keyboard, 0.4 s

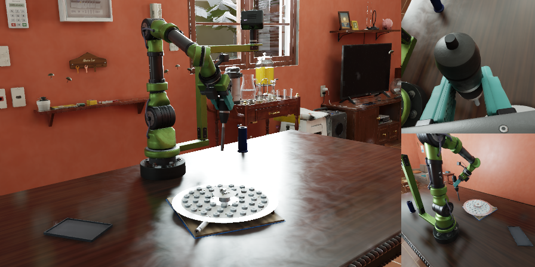R 72 197 1353, 33 75 58, 87 -1 -48, 36. Camera 1228, -1 21 98, 100 3 0

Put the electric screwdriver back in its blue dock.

> d38 r14 w84 i1 q12 j1 x10
